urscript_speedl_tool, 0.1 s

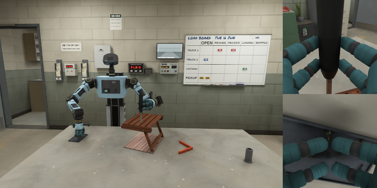R -515 618 1328, 0 100 0, 8 0 -100, 3, tips 19 -10 109, 19 10 109, -19 10 109, -19 -10 109. L 1 295 1143, -62 1 -78, -78 0 62, 21, tips 18 19 130, 19 -18 130, -19 -19 130, -19 19 130. Base. Camera 625, 0 18 98, 100 0 0

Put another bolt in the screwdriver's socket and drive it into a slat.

speedl(in_tool([0.000, 0.000, 0.000, 0.00, 0.00, 0.00]), a=5) # right
rq_move(248) # right
set_thumb([0.000, 0.000, 0.000]) # right
set_index([0.000, 0.000, 0.000]) # right
set_middle([0.000, 0.000, 0.000]) # right
set_ring([0.000, 0.000, 0.000]) # right
speedl(in_tool([-0.013, -0.026, 0.026, 0.00, 0.00, 0.00]), a=5) # left
rq_move(241) # left
set_thumb([0.000, 0.000, 0.000]) # left
set_index([0.000, 0.000, 0.000]) # left
set_middle([0.000, 0.000, 0.000]) # left
set_ring([0.000, 0.000, 0.000]) # left
set_base([0.000, 0.000, 0.00])
